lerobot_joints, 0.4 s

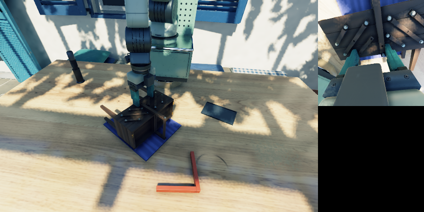R joints 11 35 7 130 -16 16 -47, 359 -60 130, 0 0 -100, 84 -54 0, 67. Camera 816 61 502, -74 -9 -66, -14 99 1
{"j1.pos": 11.3, "j2.pos": 35.4, "j3.pos": 7.5, "j4.pos": 130.0, "j5.pos": -15.6, "j6.pos": 15.6, "j7.pos": -47.0, "grip.pos": 72}

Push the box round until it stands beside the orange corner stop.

{"j1.pos": 11.5, "j2.pos": 35.4, "j3.pos": 7.6, "j4.pos": 130.0, "j5.pos": -15.6, "j6.pos": 15.5, "j7.pos": -47.1, "grip.pos": 29}
